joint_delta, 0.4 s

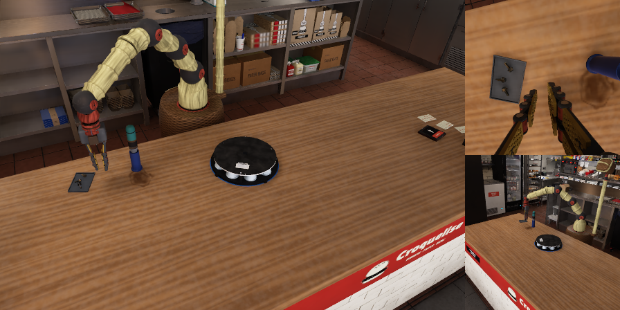R joints 52 38 8 68 1 66 -43, 486 -571 85, 1 0 -100, 15 99 0, 20. Torso joints 21. Base. Camera 1682 -622 988, -70 37 -61, 45 89 3

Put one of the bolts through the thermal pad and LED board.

R514491509508501473790500
